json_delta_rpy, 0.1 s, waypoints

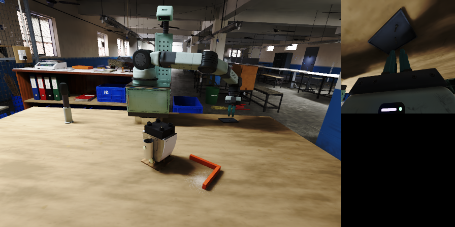R -18 541 51, 36 -11 -93, 29 96 0, 13. Camera 1076 125 413, -95 1 -32, 0 100 4

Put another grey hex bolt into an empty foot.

{"arm": {"position": {"x": -0.7, "y": -0.4, "z": -8.4}, "rotation": {"roll": 0.0, "pitch": -0.1, "yaw": 0.2}}}
